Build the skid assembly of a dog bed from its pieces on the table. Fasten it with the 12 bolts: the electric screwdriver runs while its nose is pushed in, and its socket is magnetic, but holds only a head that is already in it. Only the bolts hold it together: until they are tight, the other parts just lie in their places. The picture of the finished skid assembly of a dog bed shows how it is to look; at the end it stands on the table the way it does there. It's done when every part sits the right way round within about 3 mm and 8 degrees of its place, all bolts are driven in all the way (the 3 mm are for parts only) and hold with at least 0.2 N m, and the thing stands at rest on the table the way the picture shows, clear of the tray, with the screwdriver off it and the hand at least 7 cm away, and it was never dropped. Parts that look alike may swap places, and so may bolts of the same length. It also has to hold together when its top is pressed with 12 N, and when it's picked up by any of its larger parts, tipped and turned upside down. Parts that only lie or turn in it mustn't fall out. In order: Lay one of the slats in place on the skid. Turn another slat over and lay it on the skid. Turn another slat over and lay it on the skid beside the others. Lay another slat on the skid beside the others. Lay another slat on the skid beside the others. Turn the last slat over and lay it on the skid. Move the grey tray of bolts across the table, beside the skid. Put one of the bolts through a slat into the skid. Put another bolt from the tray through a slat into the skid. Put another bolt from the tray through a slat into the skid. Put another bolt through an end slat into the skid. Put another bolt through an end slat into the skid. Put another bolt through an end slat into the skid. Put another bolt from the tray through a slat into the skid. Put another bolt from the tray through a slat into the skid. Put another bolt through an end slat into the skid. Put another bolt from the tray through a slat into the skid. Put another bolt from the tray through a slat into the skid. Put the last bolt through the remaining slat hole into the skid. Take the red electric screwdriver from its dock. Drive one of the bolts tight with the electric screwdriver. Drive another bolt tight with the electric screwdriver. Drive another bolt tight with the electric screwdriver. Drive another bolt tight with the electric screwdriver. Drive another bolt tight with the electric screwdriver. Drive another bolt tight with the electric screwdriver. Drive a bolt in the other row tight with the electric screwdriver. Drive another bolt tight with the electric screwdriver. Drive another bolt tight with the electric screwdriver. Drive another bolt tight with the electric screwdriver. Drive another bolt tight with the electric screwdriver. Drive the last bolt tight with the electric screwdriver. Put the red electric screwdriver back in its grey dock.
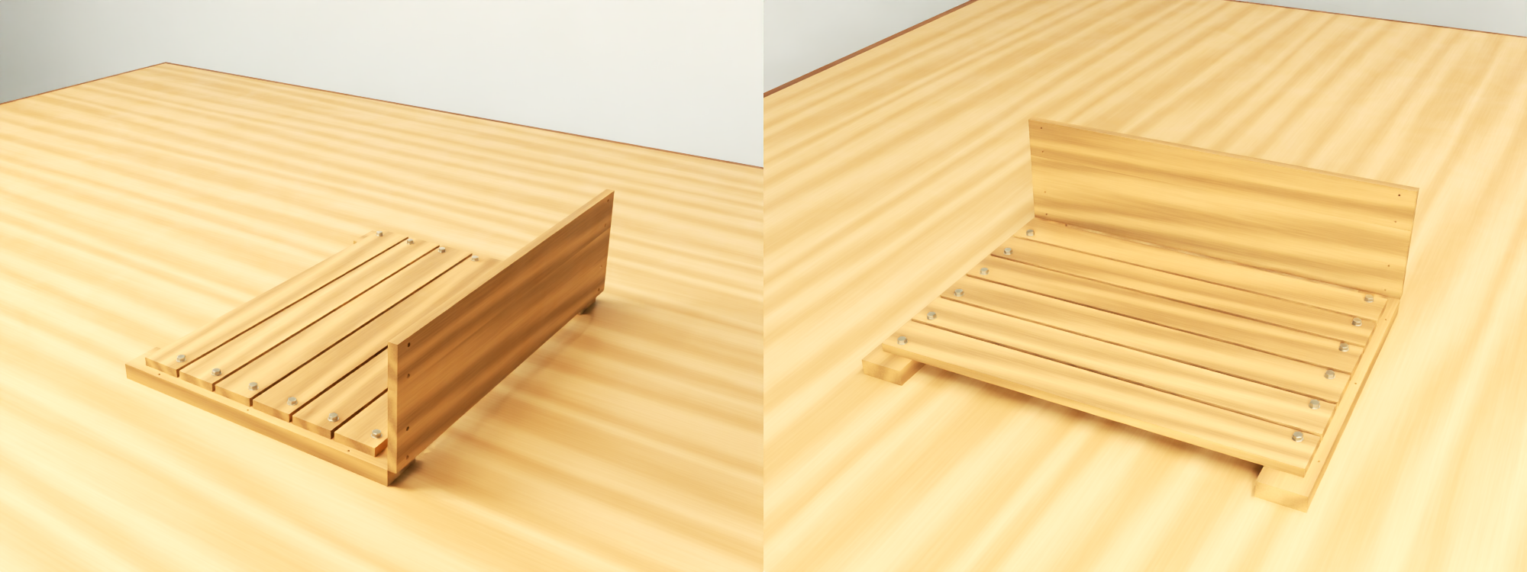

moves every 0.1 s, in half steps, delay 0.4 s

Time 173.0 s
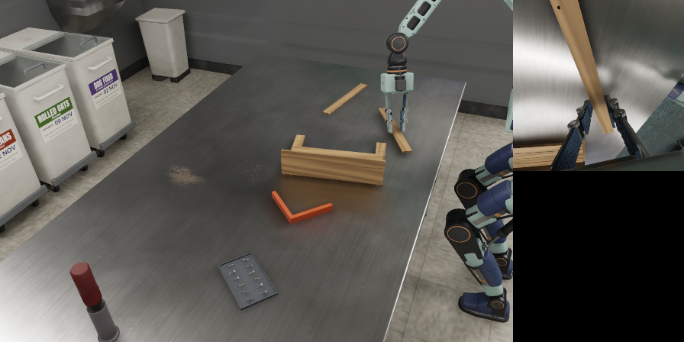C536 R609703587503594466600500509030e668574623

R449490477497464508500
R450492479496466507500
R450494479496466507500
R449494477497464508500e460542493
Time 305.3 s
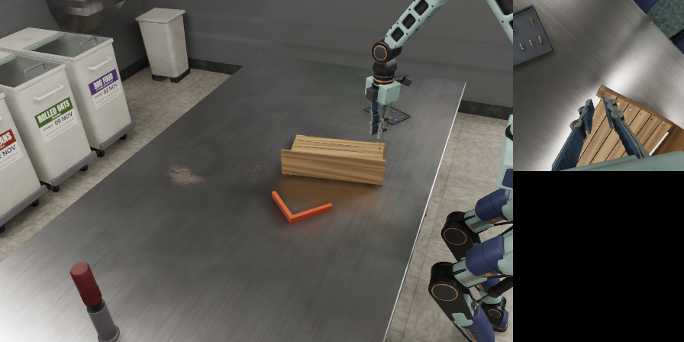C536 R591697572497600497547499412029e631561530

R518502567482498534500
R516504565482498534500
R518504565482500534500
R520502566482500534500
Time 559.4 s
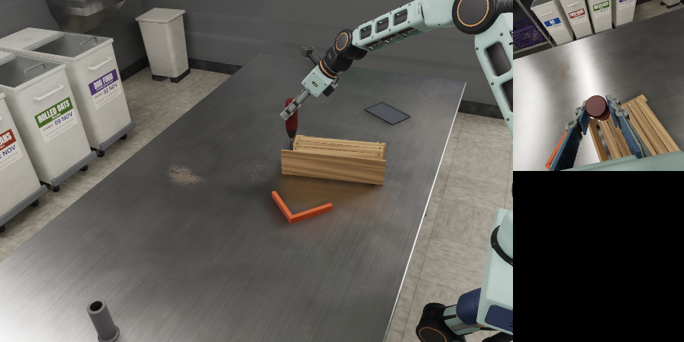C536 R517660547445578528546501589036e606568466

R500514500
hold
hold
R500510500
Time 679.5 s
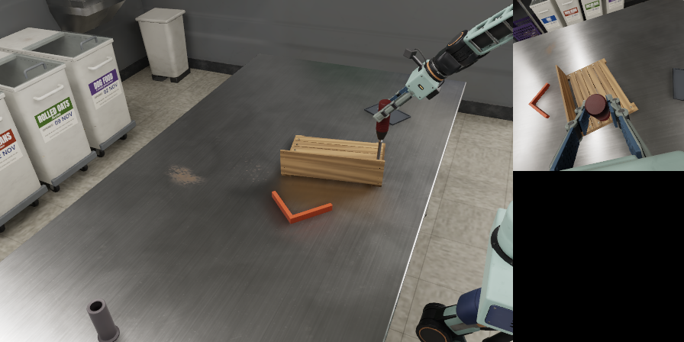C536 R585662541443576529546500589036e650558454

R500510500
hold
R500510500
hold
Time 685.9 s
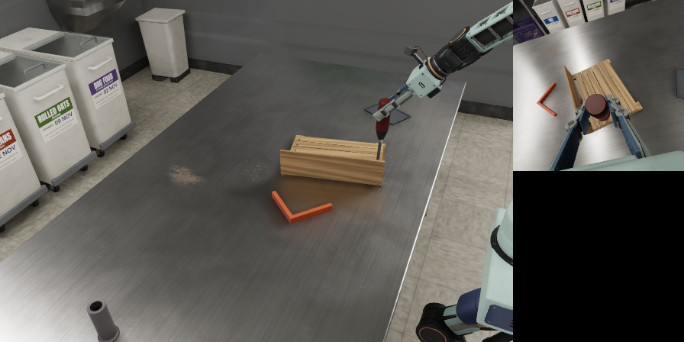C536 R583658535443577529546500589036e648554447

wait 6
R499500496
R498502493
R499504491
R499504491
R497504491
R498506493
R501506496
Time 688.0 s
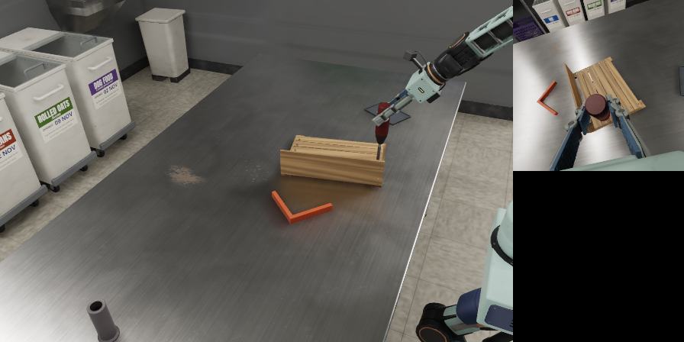C536 R582661532443576529546500589036e649554447

R498510499
hold
hold
hold
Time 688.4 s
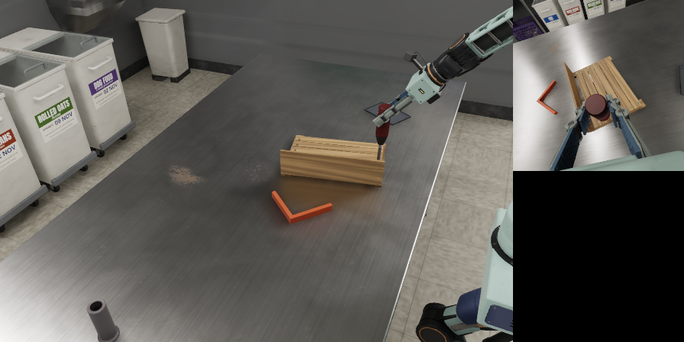C536 R582661532443577529546500589036e649554448

hold
R500506500
R500508500
hold
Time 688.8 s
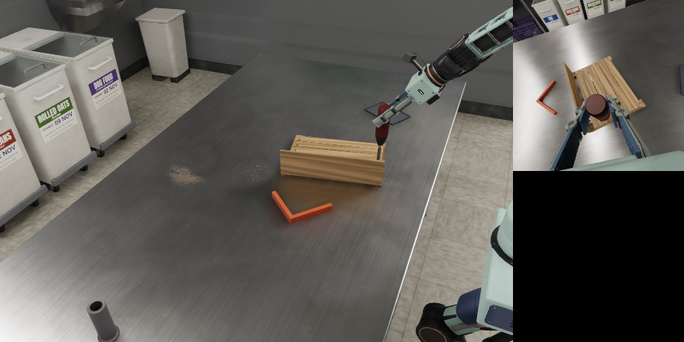C536 R582662532443577529546500589036e649555448

hold
R500508500
hold
hold
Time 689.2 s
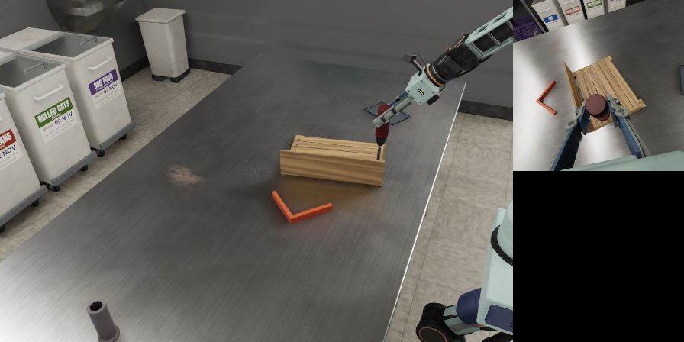C536 R582662532443577529546501589036e649555448

hold
hold
R500508500
hold
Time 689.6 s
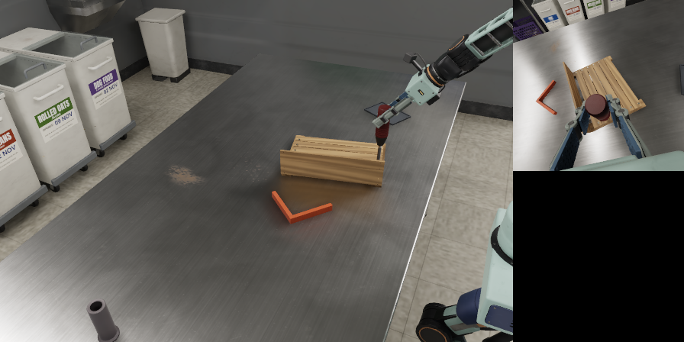C536 R582662532443577529546501589036e649555449

hold
R501506498
R501508498
hold
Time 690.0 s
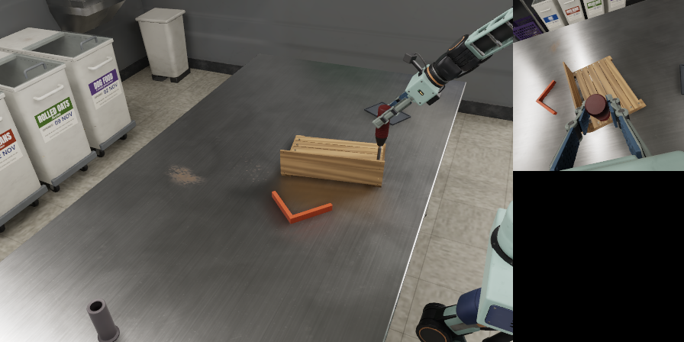C536 R582662532443577529546501589036e649555449

R500508500
hold
R500508500
hold
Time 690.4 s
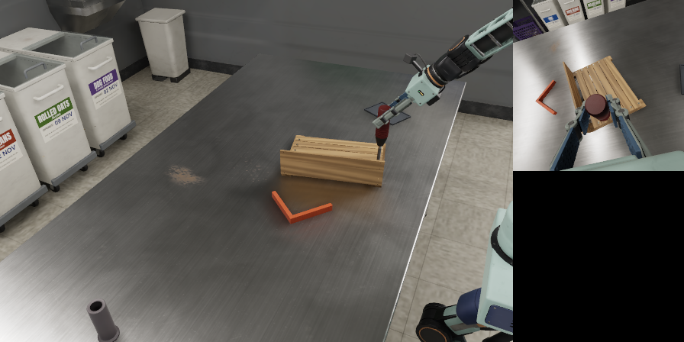C536 R582662532443577529546500589036e649555449

R500508500
R500508500
hold
R500508500
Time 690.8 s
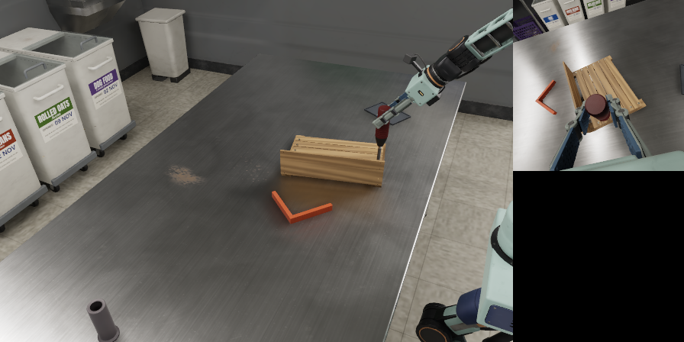C536 R582663532443577529546501589036e649555449

hold
R500508500
hold
R500510500
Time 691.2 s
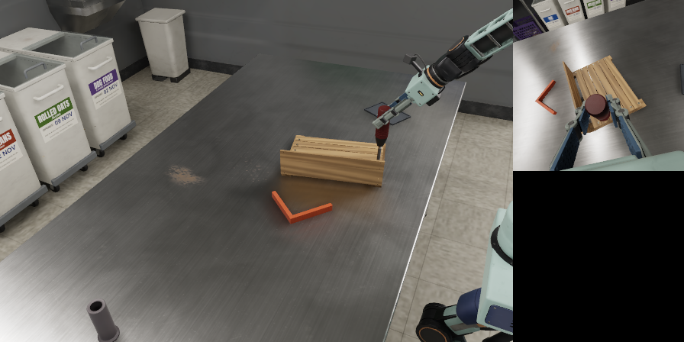C536 R582663532443577529546501589036e649555449

hold
hold
hold
hold
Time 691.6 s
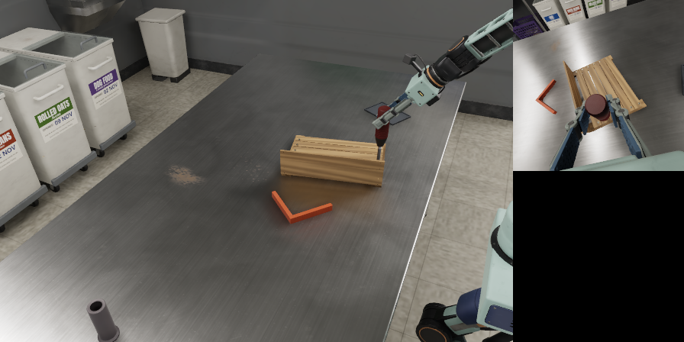C536 R582663532443577529546501589036e650555449

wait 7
R504506501499500502500
R511498506496500507500
R523496514491500514500e541522516
R535502520487500521500
R543506523485500527500
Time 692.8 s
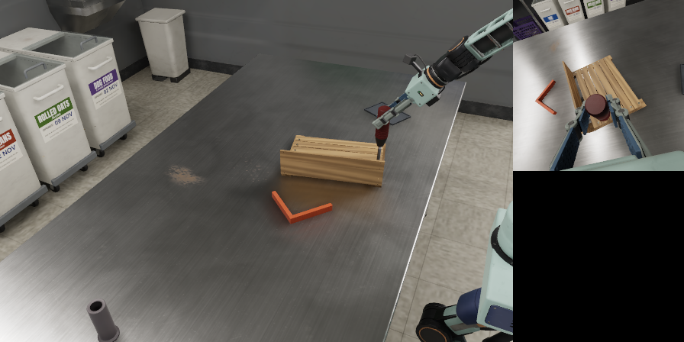C536 R582663532443577529546501589036e649555449

R545510523485500527500
R543512523485502527500
R543514523485502527500
R536512518489502521500
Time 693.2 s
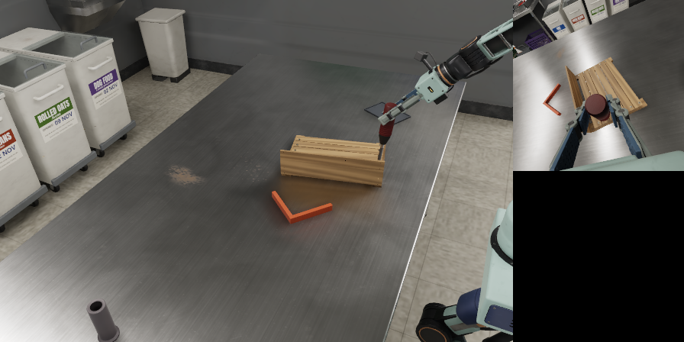C536 R590663536431569522544516588036e661563455

R527504515493502515500
R514498509496500507500
R505496504
hold
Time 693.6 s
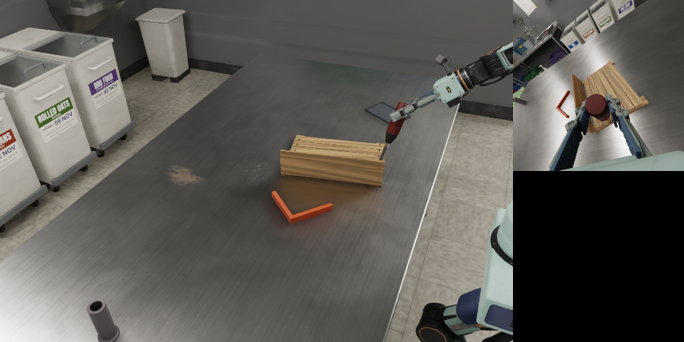C536 R598666541419556515539534585036e673576462

hold
hold
hold
hold
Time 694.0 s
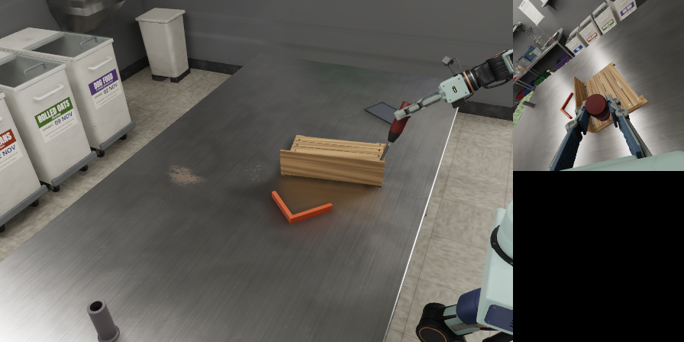C536 R600665543417554514538537585036e674578463

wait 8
R501494498
R501488498
R485478487503502492500
R467472472508502482500
R451470458511500472500
R446474454513500468500
R445480456516498470500
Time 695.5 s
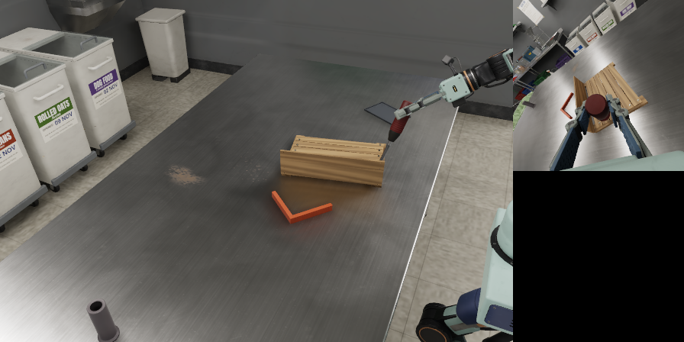C536 R600664542417554514539536585036e673575461

R449484458518498470500
R459492465516498476500
R469500473512498483500
R484502486507498492500
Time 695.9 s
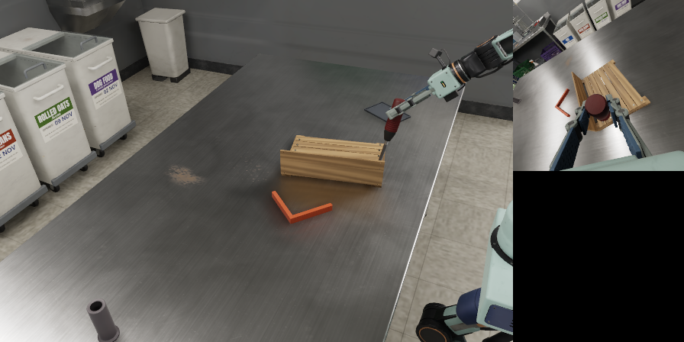C536 R589658534431569521546519587036e658558449

hold
hold
hold
R501498498501500498500
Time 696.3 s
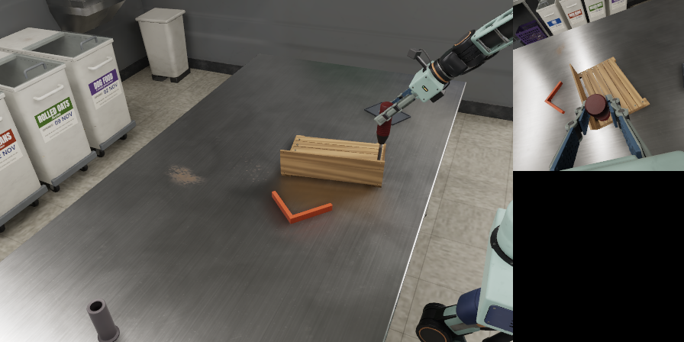C536 R581658527442576529546501589036e648551442

hold
hold
hold
hold
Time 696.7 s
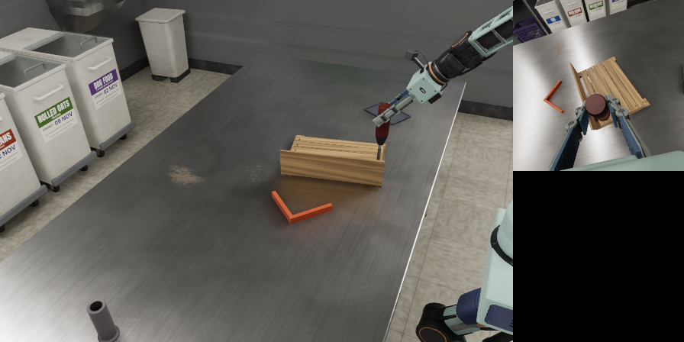C536 R581658527442576529546501589036e648552442

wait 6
R499500496
R498502493
R497504491
R497504489
R497506491
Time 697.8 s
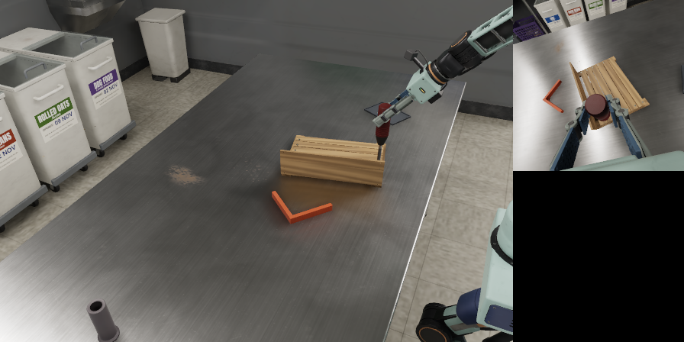C536 R581658526443577529546500589036e648551442

R498506493
R499506496
R501506498
hold
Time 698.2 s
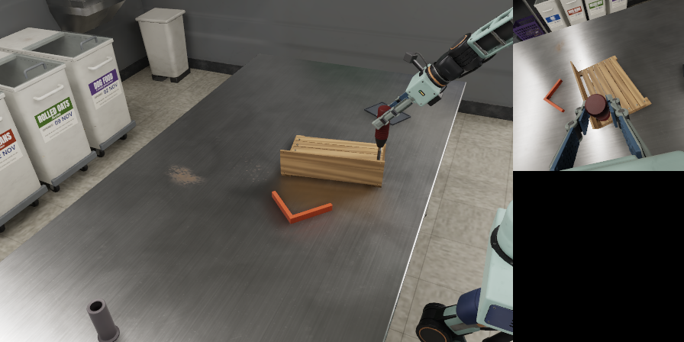C536 R580659525443577529546500589036e648551441

R500504500
R500504500
R501504498
R500506500
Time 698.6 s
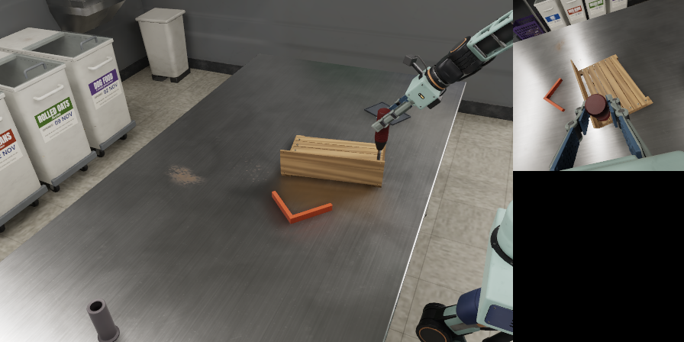C536 R580660524443577529546500589036e648552442

R500508500
R500510500
R500510500
hold
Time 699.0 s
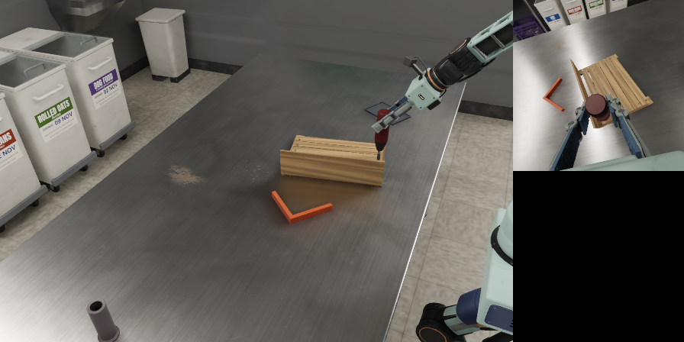C536 R580661524443577529546500589036e649552442

hold
hold
hold
hold
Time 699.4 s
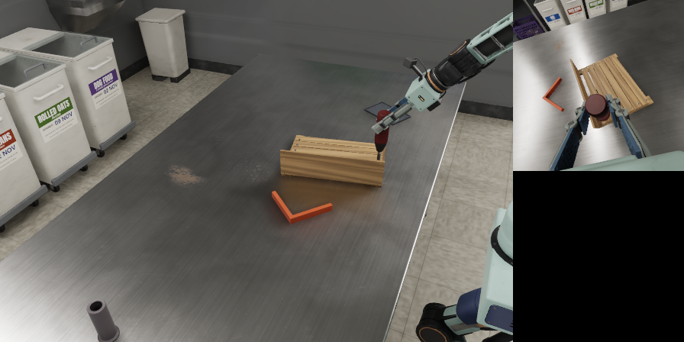C536 R580662524443577529546500589036e650552443

hold
R500508500
hold
R500508500
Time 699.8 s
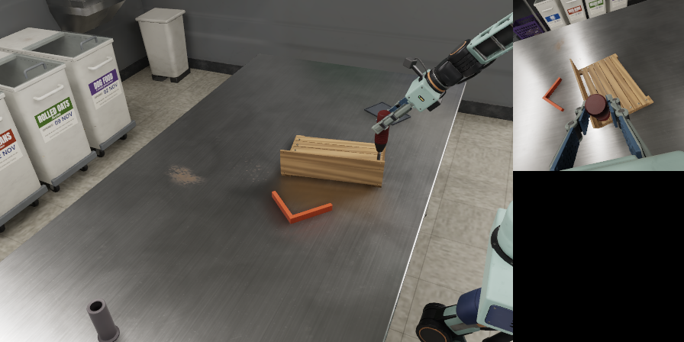C536 R580662524443577529546500589036e649552443

hold
hold
R500508500
hold
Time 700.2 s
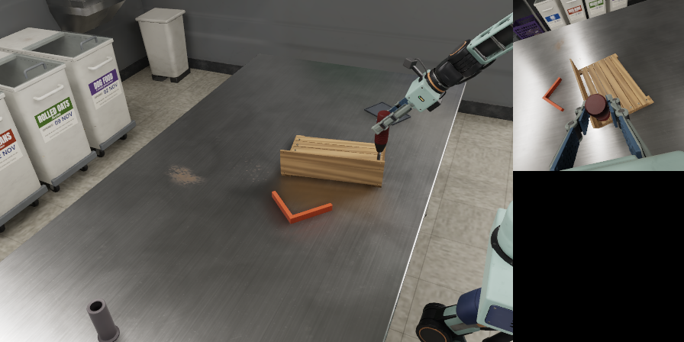C536 R580662524443577529546500589036e650552443

hold
R498508499
hold
hold
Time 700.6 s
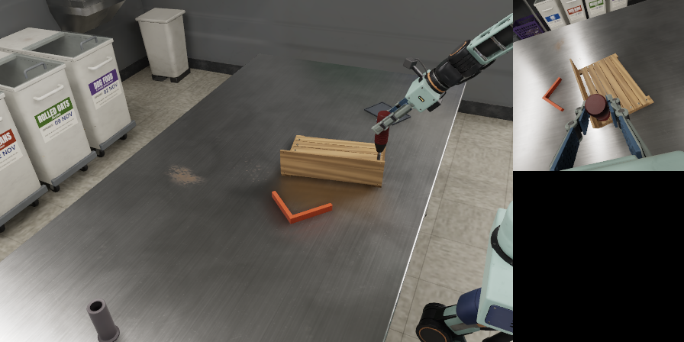C536 R580662524443577529546500589036e650553444

R500508500
hold
R500508500
hold
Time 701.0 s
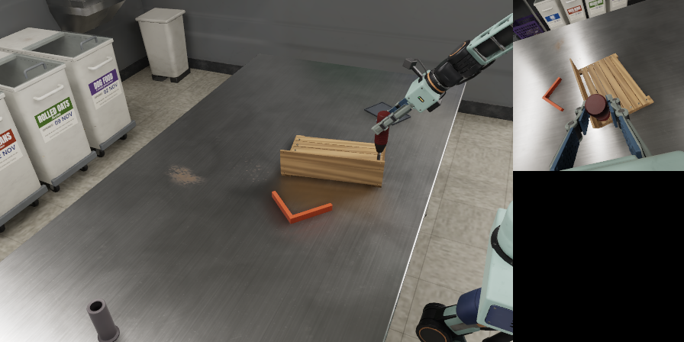C536 R580662524443577529546500589036e650553444

hold
R498508499
R498510499
hold
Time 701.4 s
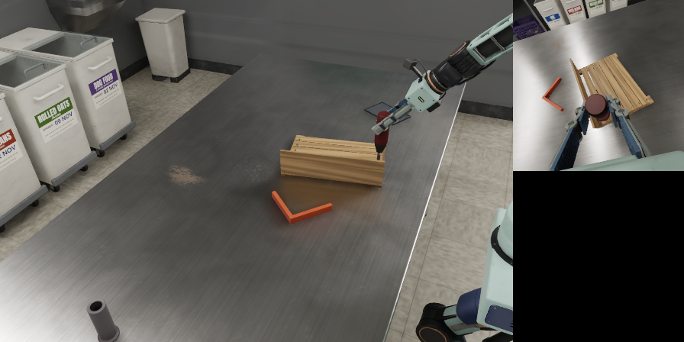C536 R580663524443577529546500589036e650553444

hold
hold
R498510499
hold
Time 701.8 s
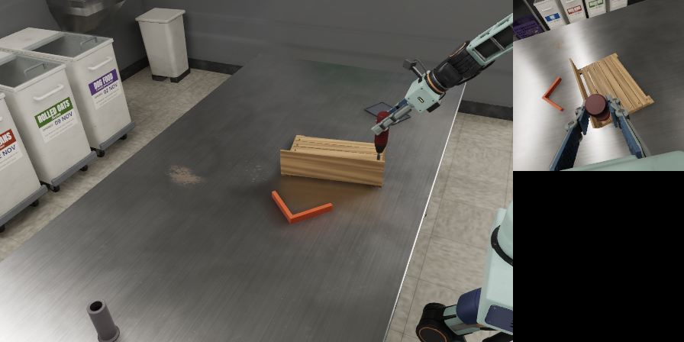C536 R580663524443577529546500589036e650553444

R500510500
hold
R500510500
hold
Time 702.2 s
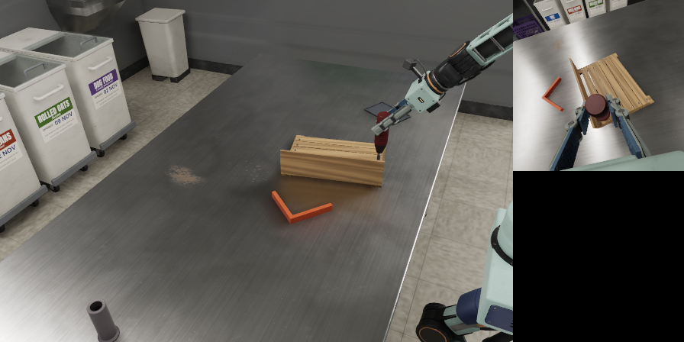C536 R580663524443577529546500589036e650553444

hold
R500512500
hold
hold
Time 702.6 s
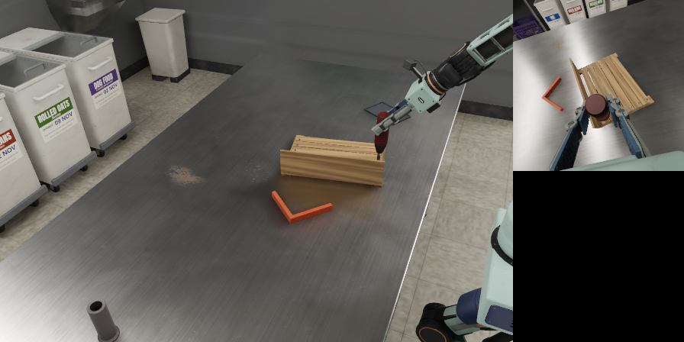C536 R580663524443577529546500589036e650553444

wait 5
R502508501497500501500
R507500504496500505500
R518496510492500512500
R532500517489500520500
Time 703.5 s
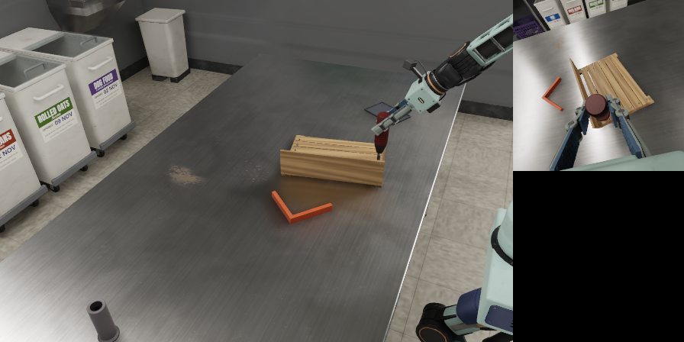C536 R580663524443577529546500589036e650553444

R541506522485500527500
R543510523484500528500
R541514522485502527500
R541516522485502527500
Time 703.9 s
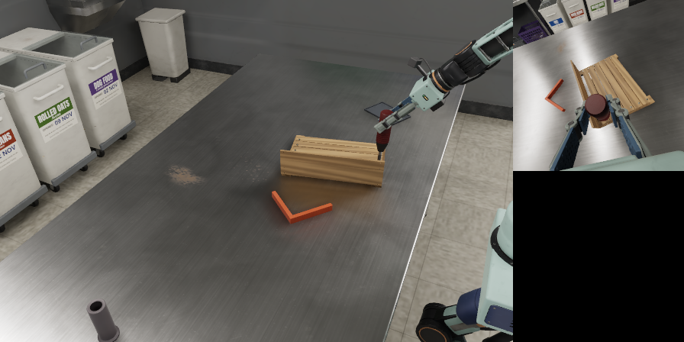C536 R583662525438574527545506589036e653554445

R537514521485500525500
R528508516489500520500
R518500508494502511500
hold
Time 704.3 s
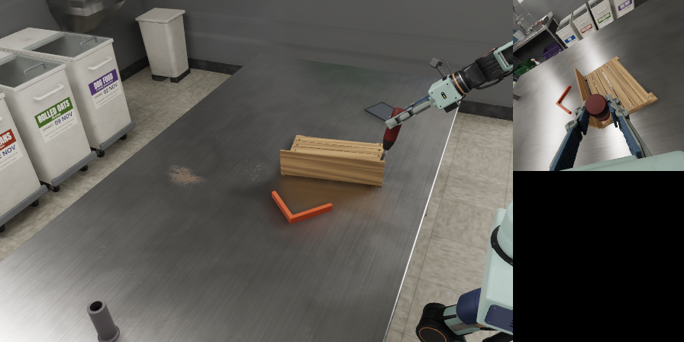C536 R593664531422560518541528587036e671568454

hold
hold
R502498501499500502500
hold
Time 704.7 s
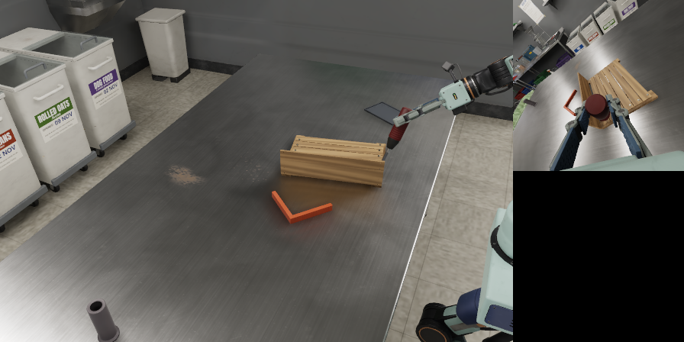C536 R598665534417554515539536585036e676574457

hold
hold
hold
hold
hold
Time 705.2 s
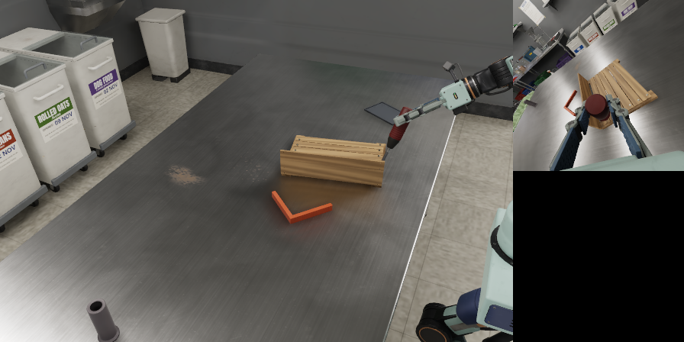C536 R598665534417553515539536585036e676574457

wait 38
R500492500
R500484500
R502464501
R502446501
R502432501
R500426500
R498424499
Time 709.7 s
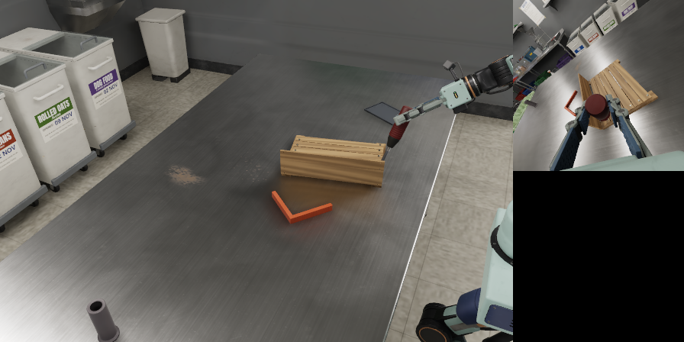C536 R598664534417553515539536585036e676573457

R498426499
R498434499
R500446500
R500468500
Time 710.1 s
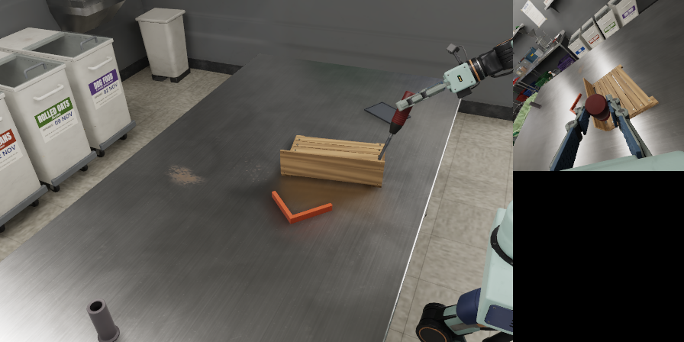C536 R598649534417554515539536585036e670564450

hold
R500498500
hold
R500498500
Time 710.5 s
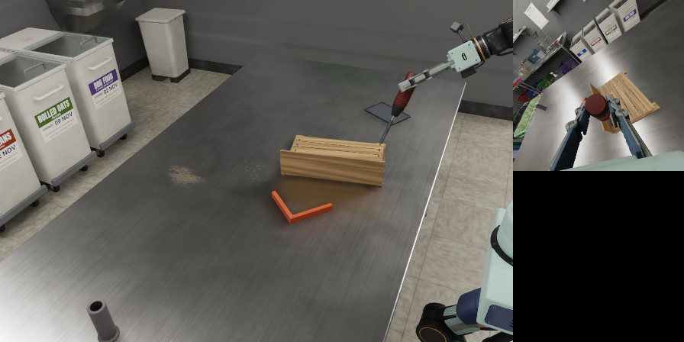C536 R598637534417554515539536585036e666560446

hold
B500502500
B500508500
B500515500
B500521500
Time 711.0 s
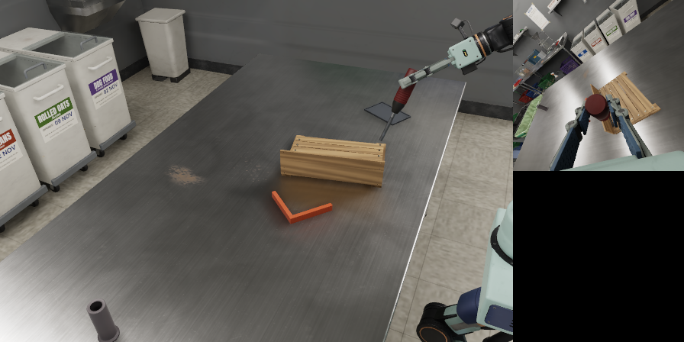C536 R598636534417553515539536585036e666560445

B500526500
B500530500
B500533500
B500534500
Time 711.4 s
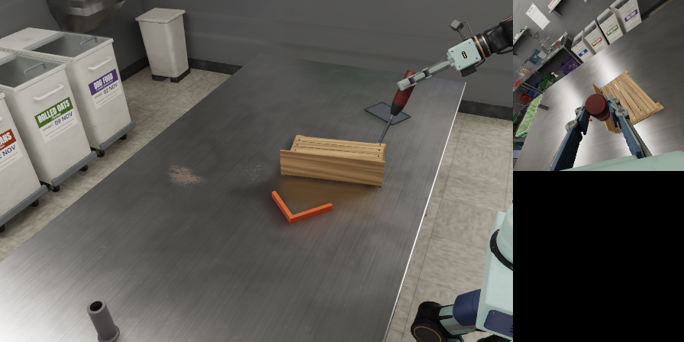C536 R595636529417553515539537585036e663560441

B500534500
B500532500
B500529500
B500525500
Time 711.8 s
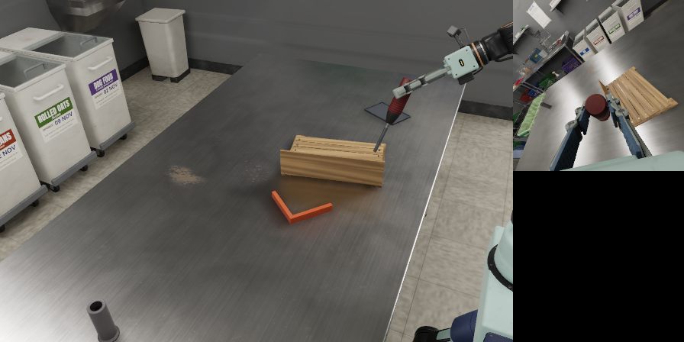C536 R590636518417553515539536585036e659560432

B500519501
B500513501
B500506500
hold
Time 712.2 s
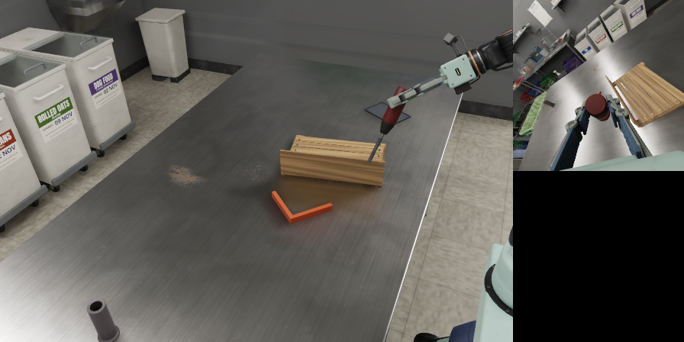C536 R583636505417553515539536585036e651560417

hold
hold
hold
hold
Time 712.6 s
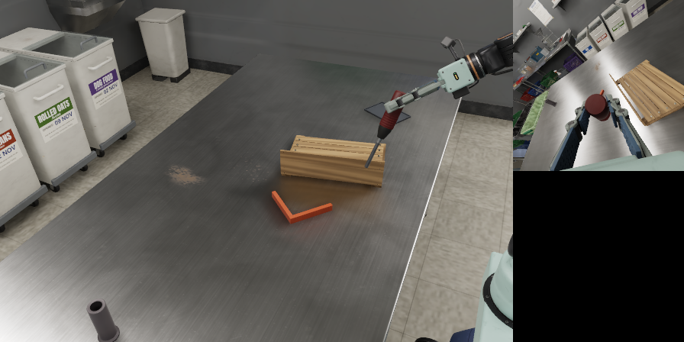C536 R581636502417553515539536585036e649560414

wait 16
R499498497
R481494487500498500500
R458490473501496498500
R436488459501496496500
R422488451502494494500
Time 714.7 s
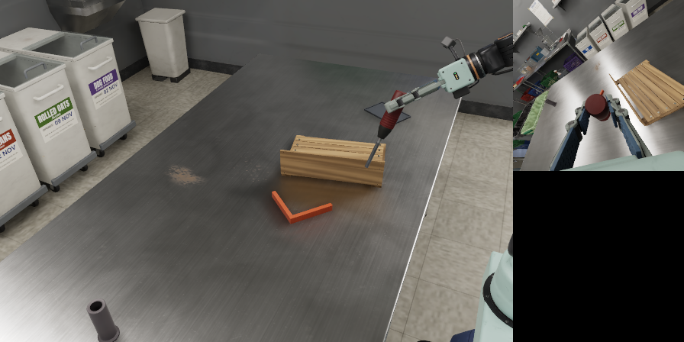C536 R581636502417553515539536585036e649560414

R414490448502492494500
R408490446500492494500
R409492444500492494500
R409494444502492494500
